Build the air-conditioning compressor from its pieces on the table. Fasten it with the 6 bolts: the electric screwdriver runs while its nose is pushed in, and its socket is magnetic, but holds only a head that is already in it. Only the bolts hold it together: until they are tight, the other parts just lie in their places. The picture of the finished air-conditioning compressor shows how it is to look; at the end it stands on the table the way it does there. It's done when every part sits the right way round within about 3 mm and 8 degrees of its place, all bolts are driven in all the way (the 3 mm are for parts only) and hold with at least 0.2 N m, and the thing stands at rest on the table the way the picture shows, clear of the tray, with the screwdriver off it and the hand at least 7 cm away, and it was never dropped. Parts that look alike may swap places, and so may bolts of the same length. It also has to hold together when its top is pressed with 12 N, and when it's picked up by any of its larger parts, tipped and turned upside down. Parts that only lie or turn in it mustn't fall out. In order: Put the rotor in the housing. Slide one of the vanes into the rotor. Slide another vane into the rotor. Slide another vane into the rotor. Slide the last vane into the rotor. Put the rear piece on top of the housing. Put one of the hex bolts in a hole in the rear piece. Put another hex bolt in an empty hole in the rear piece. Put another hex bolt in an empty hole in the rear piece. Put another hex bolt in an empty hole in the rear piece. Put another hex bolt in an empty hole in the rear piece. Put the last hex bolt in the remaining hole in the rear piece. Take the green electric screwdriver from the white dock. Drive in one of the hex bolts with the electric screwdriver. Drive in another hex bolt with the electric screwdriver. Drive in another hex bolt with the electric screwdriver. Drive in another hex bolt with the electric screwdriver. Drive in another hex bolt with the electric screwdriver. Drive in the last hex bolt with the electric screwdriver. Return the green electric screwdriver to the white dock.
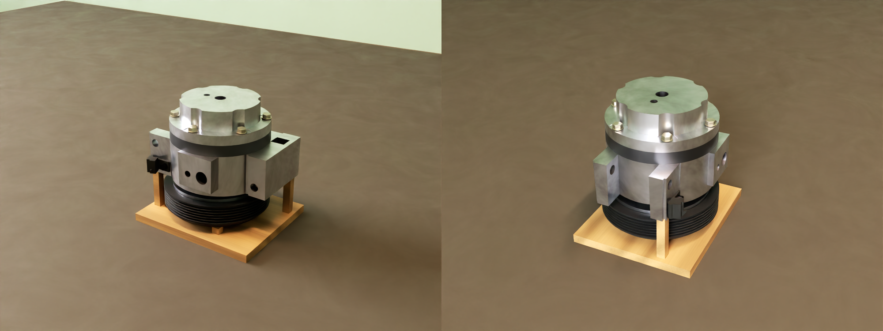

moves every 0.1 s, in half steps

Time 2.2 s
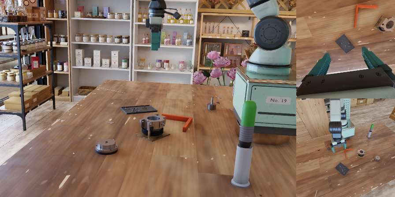C515 R507535597500600500488500401094e567432564

hold
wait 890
R504498499499498498496
R519496498499496493500
R540490496499490486488
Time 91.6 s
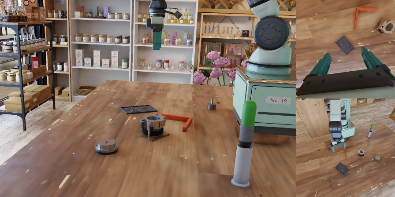C515 R509534597504600500490500400083e568432564

R565480495499484476500
R585472494500478467490
R603468492500474462500
R616466493502470458493
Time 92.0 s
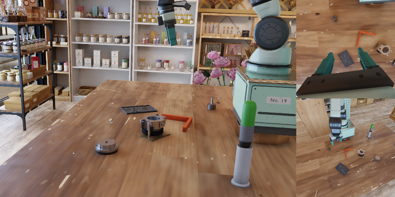C515 R528528596527596502507500400065e572429561

R622474496504462456500
R618488504508456458500
R612510516510452464500
R603530528512450470500
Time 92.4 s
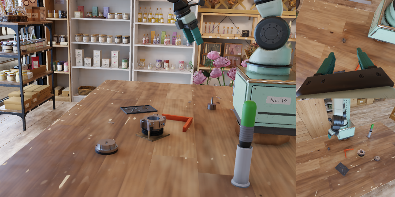C515 R553528598548585520539500408065e579425557

R588554530511454476500
R572576527510458480503
R554592526507466487500
R535600526507474492500
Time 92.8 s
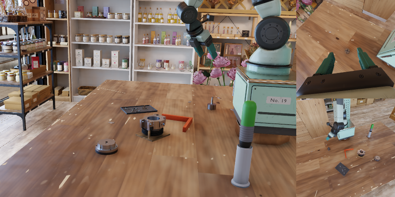C515 R567544604550577539562500422068e574427558

R525610521505480493496
R519612518505482496500
R521612517505482496500
R524610514505482496500e391596520
